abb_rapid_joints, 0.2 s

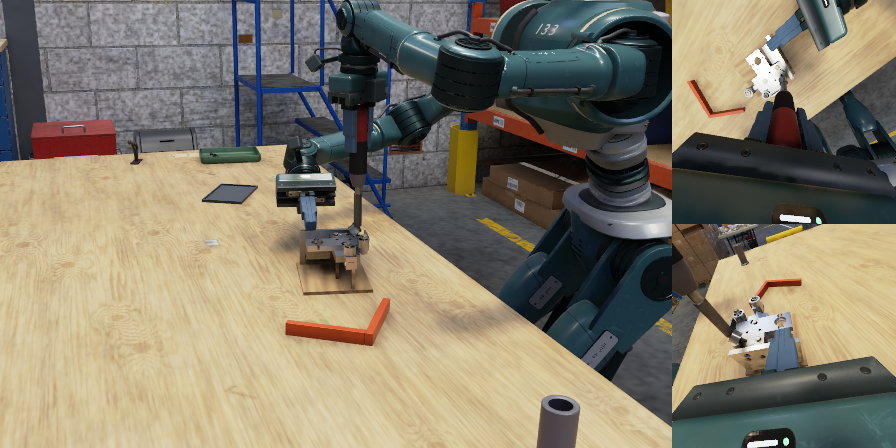R joints 52 15 -61 61 117 -57 99, 528 69 844, -6 93 -37, 100 6 0, 0. L joints 90 29 -79 99 -88 102 28, 447 91 993, -1 1 -100, -68 -74 0, 31. Torso joints 361. Base. Camera 585 1378 1267, -7 -95 -31, -100 7 1
T_ROB_R: MoveAbsJ [51.8,15.2,-60.6,61.0,117.0,-57.0,99.0], vmax, fine, tool0;
T_ROB_R: g_MoveTo 0.0;
T_ROB_L: MoveAbsJ [90.5,28.7,-78.9,98.9,-87.6,101.6,27.8], vmax, fine, tool0;
T_ROB_L: g_MoveTo 31.0;
Set_torso [360.8];
Set_base [0.0,0.0,0.0];

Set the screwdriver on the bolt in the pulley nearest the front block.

T_ROB_R: MoveAbsJ [51.9,15.1,-60.9,60.6,116.7,-57.1,99.2], vmax, fine, tool0;
T_ROB_L: MoveAbsJ [90.4,28.6,-78.9,99.0,-87.5,101.5,28.1], vmax, fine, tool0;
T_ROB_L: g_MoveTo 0.2;
